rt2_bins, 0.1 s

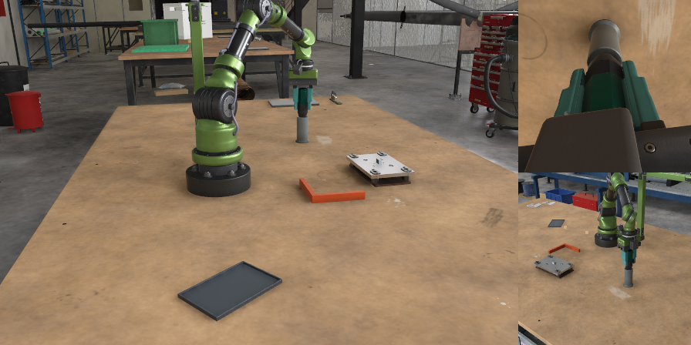R 321 393 887, -1 0 -100, 96 -26 -1, 34. Camera -70 -1216 1199, 14 94 -32, 99 -15 -2

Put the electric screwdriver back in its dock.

0 128 128 128 128 128 128 102
